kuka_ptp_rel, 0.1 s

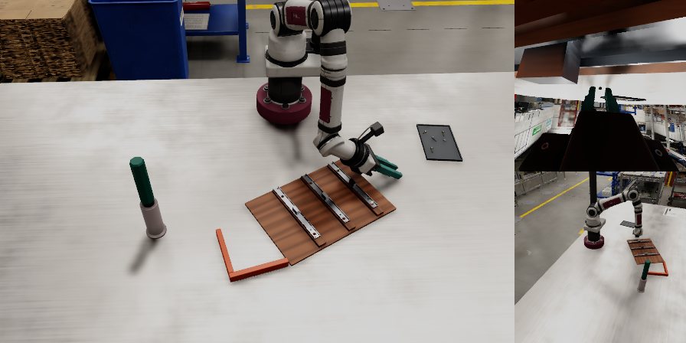R joints -12 58 113 69 65 -6, 303 269 774, -14 81 -57, -99 -17 0, 17. Camera 1082 -115 1591, -70 2 -72, 3 100 0

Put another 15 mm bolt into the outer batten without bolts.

GRIP(0.2)
